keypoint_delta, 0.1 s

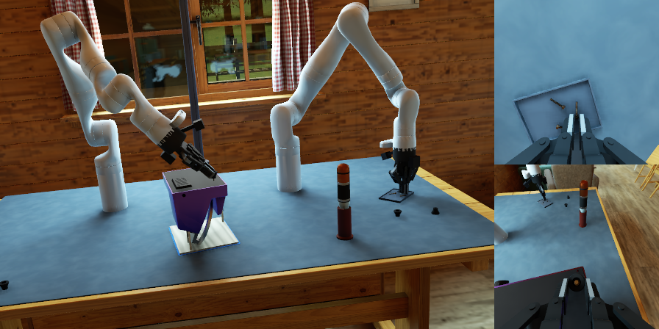R -144 363 1285, 67 74 7, 7 4 -100, 23. L 504 568 1589, 0 100 0, 85 0 52, 6. Camera 599, -2 27 96, 100 8 0

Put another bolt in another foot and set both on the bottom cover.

R500500500502501477499499523 L500502500495500498505500504
